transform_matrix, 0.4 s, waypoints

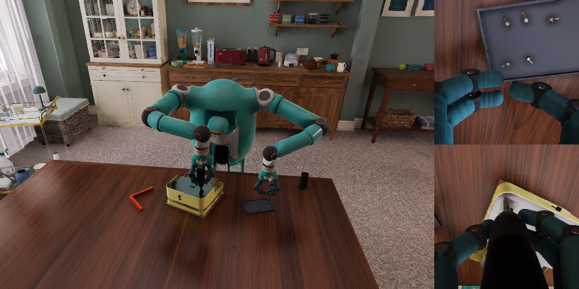R 498 -54 192, -2 -3 -100, 9 -100 3, 22, tips 0 -20 146, 12 20 146, -12 18 147. L 371 251 47, 0 0 -100, 12 -99 0, 5, tips 0 11 129, 12 -11 130, -12 -11 130. Base. Camera 1551 108 922, -89 -8 -46, -9 100 1
right matrix: 0.996 0.092 -0.015 0.498 0.092 -0.995 -0.028 -0.054 -0.018 0.027 -0.999 0.192; gripper: 0.022; thumb: 0.000 -0.020 0.146; index: 0.012 0.020 0.146; middle: -0.012 0.018 0.147
left matrix: 0.993 0.118 -0.003 0.371 0.118 -0.993 -0.002 0.251 -0.003 0.002 -1.000 0.047; gripper: 0.005; thumb: 0.000 0.011 0.129; index: 0.012 -0.011 0.130; middle: -0.012 -0.011 0.130
base: 0.000 0.000 0.000

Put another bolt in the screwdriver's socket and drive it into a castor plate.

right matrix: 0.996 0.091 -0.012 0.497 0.091 -0.995 -0.033 -0.055 -0.015 0.032 -0.999 0.187; gripper: 0.007; thumb: 0.000 0.011 0.129; index: 0.012 -0.006 0.134; middle: -0.012 -0.005 0.137
left matrix: 0.993 0.118 -0.004 0.371 0.118 -0.993 -0.002 0.251 -0.004 0.002 -1.000 0.046; index: 0.012 -0.010 0.130; middle: -0.012 -0.010 0.130
